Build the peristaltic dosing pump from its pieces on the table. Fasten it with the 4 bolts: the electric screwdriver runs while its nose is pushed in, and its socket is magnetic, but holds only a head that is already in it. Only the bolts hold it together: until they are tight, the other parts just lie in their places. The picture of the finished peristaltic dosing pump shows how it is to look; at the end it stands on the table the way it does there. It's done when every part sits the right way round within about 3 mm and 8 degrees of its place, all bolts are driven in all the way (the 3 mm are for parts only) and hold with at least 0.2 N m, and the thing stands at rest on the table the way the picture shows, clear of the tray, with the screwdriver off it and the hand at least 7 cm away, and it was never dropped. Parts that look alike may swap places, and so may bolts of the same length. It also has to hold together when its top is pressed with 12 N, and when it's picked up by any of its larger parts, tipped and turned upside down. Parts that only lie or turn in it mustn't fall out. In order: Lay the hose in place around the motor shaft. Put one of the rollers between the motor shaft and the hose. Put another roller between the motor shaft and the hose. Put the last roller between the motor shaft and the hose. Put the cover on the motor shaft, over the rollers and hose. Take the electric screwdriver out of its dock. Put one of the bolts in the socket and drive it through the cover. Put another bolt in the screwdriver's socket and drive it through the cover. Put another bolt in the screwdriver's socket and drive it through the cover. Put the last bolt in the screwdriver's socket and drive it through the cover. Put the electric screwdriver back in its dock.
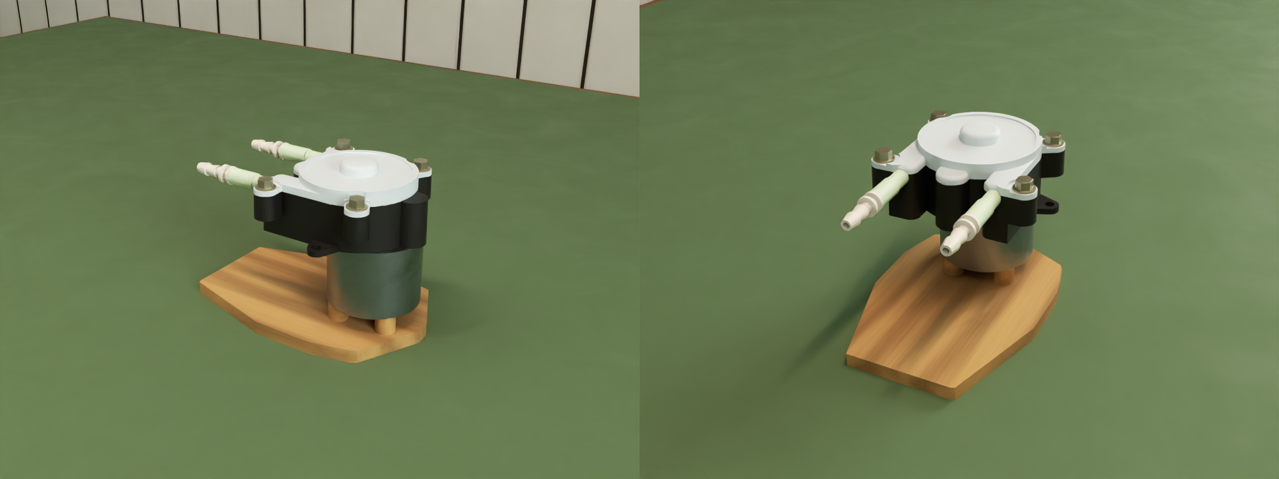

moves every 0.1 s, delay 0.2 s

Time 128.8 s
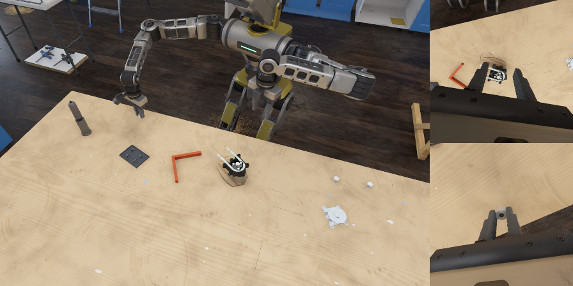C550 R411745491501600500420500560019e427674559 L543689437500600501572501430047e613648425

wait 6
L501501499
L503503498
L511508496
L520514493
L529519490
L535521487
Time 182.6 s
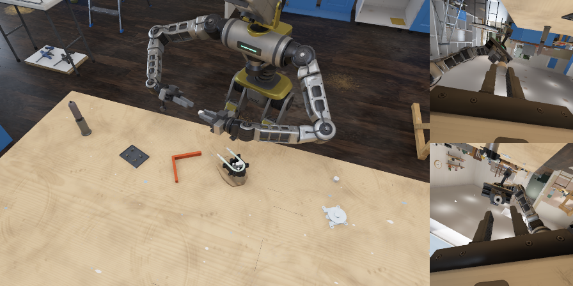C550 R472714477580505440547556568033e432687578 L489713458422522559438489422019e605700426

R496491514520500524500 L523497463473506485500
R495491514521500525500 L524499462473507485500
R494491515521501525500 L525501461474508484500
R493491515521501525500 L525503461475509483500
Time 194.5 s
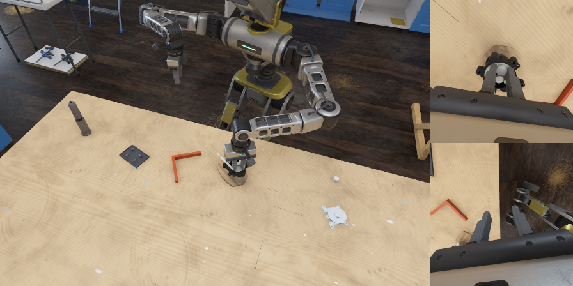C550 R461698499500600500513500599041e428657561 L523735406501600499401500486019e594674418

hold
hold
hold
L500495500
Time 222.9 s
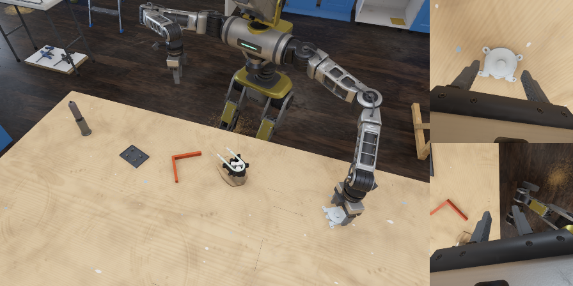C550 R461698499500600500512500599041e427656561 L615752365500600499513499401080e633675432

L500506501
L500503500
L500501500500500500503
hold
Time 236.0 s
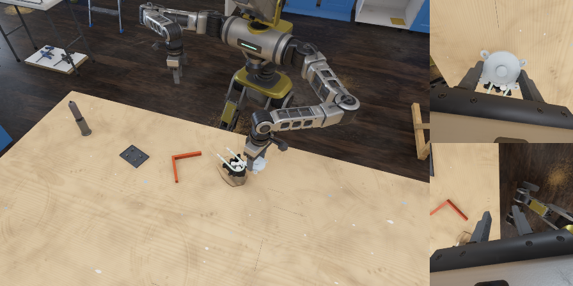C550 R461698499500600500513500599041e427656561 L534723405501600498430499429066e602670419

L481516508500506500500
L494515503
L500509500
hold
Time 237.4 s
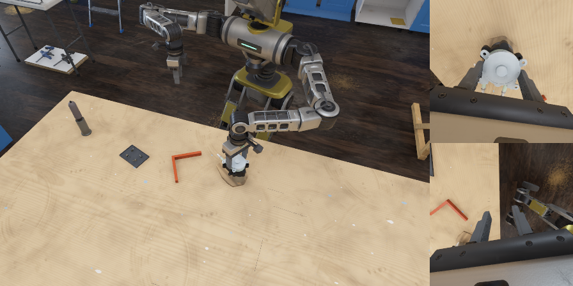C550 R461698499500600500513500599041e427656561 L522730410501600499421500438066e593674418

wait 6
L501501500
L502502500501500502500
L503504500502500503500
L503504500503500503500
L501505500503500502500
L501505500503500502500
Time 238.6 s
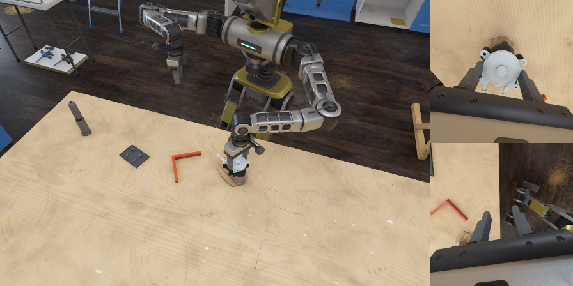C550 R461698499500600500512500599041e427656561 L523731410498600500421499438066e595674418

L500504501503500502500
L500503500502500502500
L500503500
L501502500
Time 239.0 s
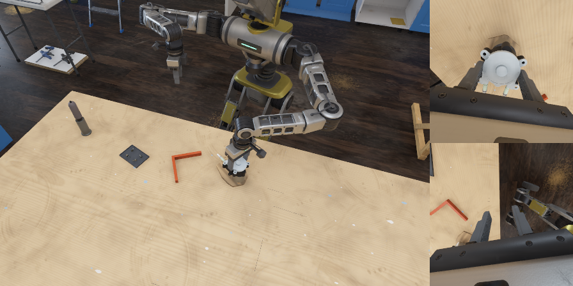C550 R461698499500600500513500599041e427656561 L523733410495600505421499438066e597676419

hold
L500501501
hold
L499502502
hold
L499502503
L498502503
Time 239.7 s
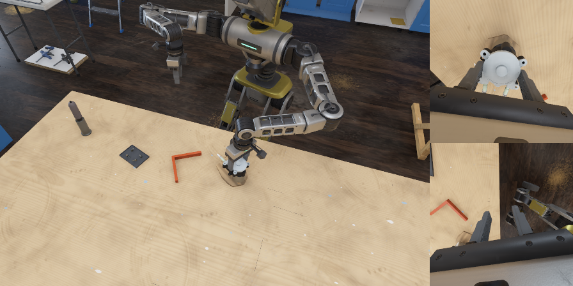C550 R461698499500600500512500599041e427656561 L523733410495600505422499438066e597676419

L499502503500500499500
L499503502499500498500
L500503501497500497500
L500504501497501497500
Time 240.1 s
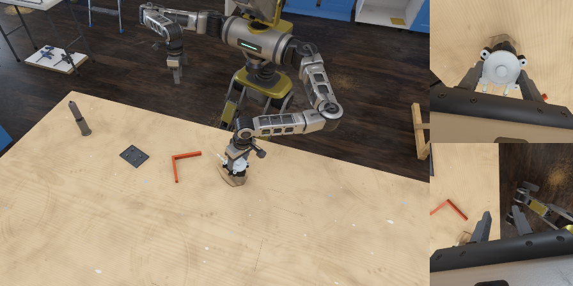C550 R461698499500600500512500599041e427656561 L523733411496600504422499438066e596676419

L500504500497501497500
L501505500498500498500
hold
L501506500500500499500
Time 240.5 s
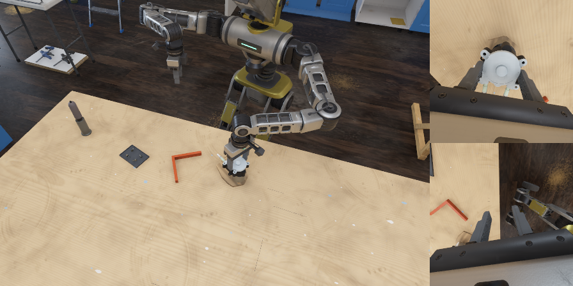C550 R461698499500600500513500599041e427656561 L523733411500600499421499438066e595675419

L501507500
hold
L501508500
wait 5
L501507500
L501506500
L501504500
L501503500
L501502500
hold
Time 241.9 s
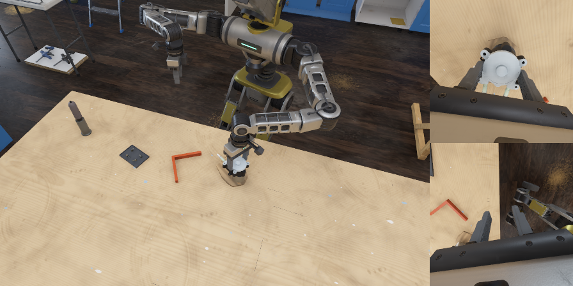C550 R461698499500600500513500599041e427656561 L523733411500600498421499438066e594675419

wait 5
L500503500
L500504500
hold
L501504500
hold
L500504499
hold
L499504500
L500504501
hold
hold
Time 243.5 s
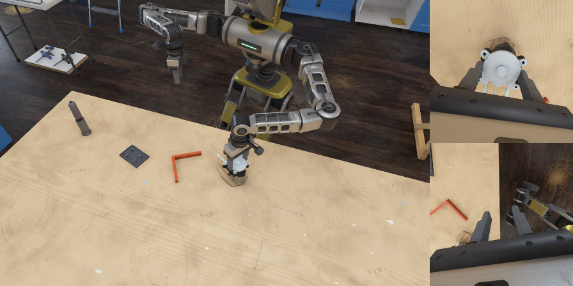C550 R461698499500600500512500599041e427656561 L523733411500600498421499438066e594675419

L501504501
L502504501
hold
L502504500
L502504499
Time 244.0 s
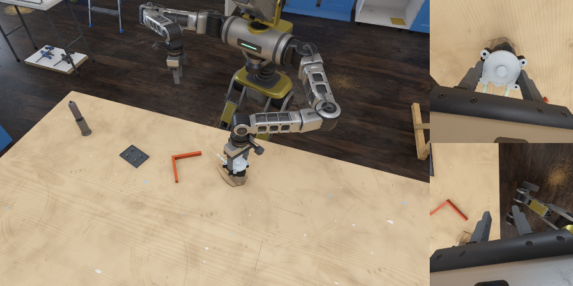C550 R461698499500600500513500599041e427656561 L523733411500600498421498438066e595675419

L502504498
hold
L501504497
L500504497
L499504497
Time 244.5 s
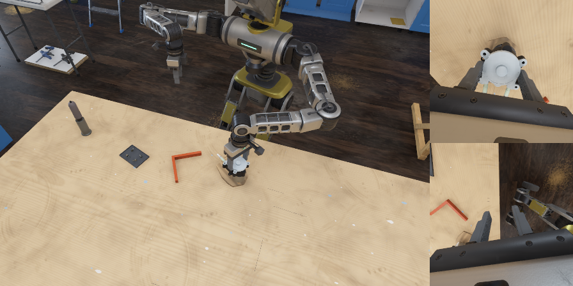C550 R461698499500600500513500599041e427656561 L523733411500600498421499439066e595675419

L499504496
L498504497
hold
L499503498
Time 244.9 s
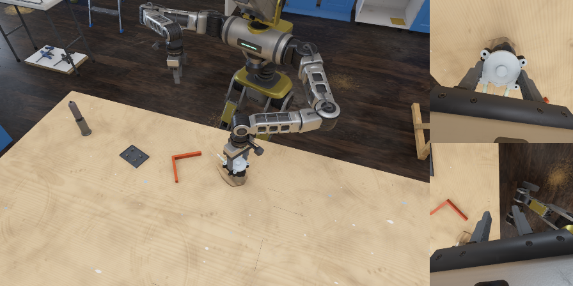C550 R461698499500600500512500599041e427656561 L523733411500600499421500439066e594675419

L499501499
L500501499
L500502499
L500503499
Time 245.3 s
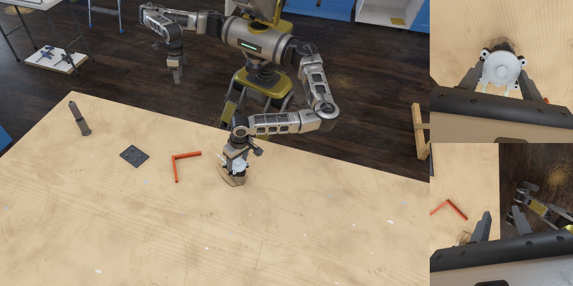C550 R461698499500600500513500599041e427656561 L522734410501600499421500438066e594676419

L500504499
L500504500500500499500
L500505500501500499500
hold
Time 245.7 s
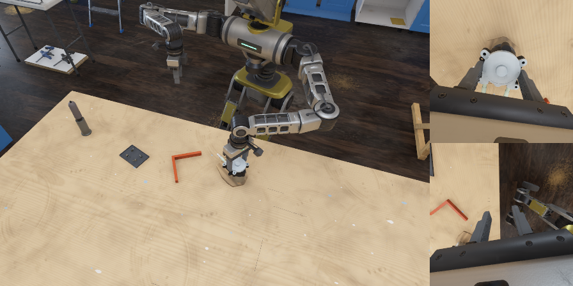C550 R461698499500600500512500599041e427656561 L522735410501600499421500439066e593676419

L501504500501500500500
L501504500501500499500
hold
L500500500500500500500
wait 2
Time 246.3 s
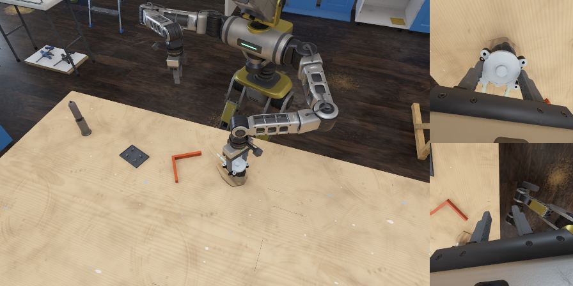C550 R461698499500600500512500599041e427656561 L522735410502600499421501439066e593676419

hold
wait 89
L500500500500500500514
hold
hold
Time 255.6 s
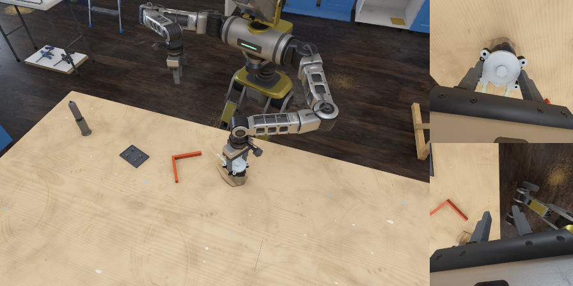C550 R461698499500600500513500599041e427656561 L522735410502600499421501439066e593676419

hold
hold
L500493499
L501484499
L504473504
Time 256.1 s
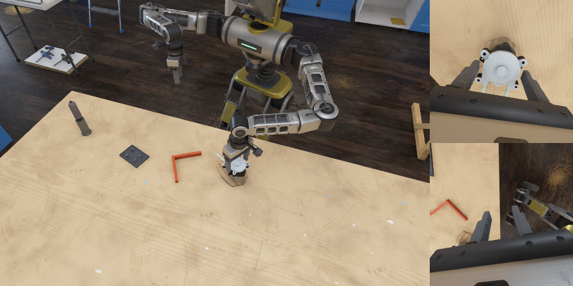C550 R461698499500600500512500599041e427656561 L522735410502600499421501439080e593676419

L509466511
L515463520
L521464528501500501491
L524465532
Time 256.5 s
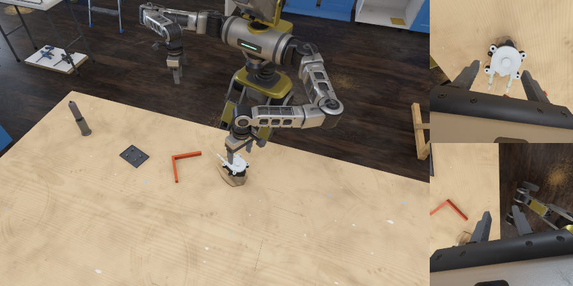C550 R461698499500600500513500599041e427656561 L525722413501600499421501439080e595672418

L526466533
L525468534501500500497
L522469533501500500495
L519474526
